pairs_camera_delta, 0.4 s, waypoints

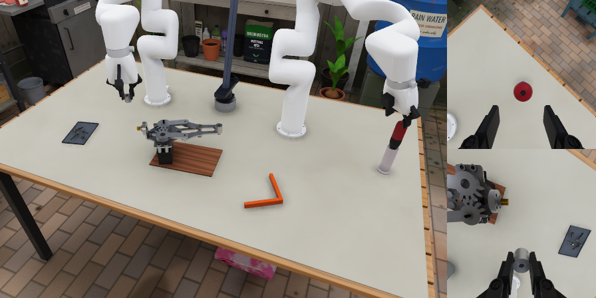R -355 -208 1258, -1 77 63, -99 6 -8, 24. L 570 -107 1120, 32 62 72, 39 60 -70, 65. Camera 881, 0 -77 -64

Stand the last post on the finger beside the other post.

R: position x=+158 y=+18 z=-10 rotation rx=+0.2 ry=+1.1 rz=+0.5 grip=-23 | L: position x=+4 y=-1 z=-1 rotation rx=-0.7 ry=+0.9 rz=-1.1
